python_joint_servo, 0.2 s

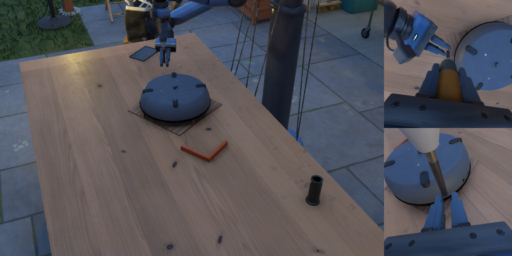R joints 14 -3 72 63 -62 82, 478 -136 875, 48 69 -54, 82 -57 0, 16. L joints -40 30 74 0 -104 31, 486 -124 1030, -1 1 -100, 15 99 1, 34. Torso joints 845. Base. Camera 1331 1519 1855, -42 -69 -59, -85 52 -1
right.servo_j([0.249, -0.056, 1.261, 1.104, -1.081, 1.431])
right.gripper.move(0.016)
left.servo_j([-0.695, 0.523, 1.291, 0.005, -1.821, 0.548])
left.gripper.move(0.034)
torso.move(0.845)
base.move(0.000, 0.000, 0.000)

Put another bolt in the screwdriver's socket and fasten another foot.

right.servo_j([0.250, -0.058, 1.259, 1.106, -1.081, 1.429])
right.gripper.move(0.017)
left.servo_j([-0.695, 0.524, 1.295, 0.005, -1.825, 0.548])
left.gripper.move(0.022)
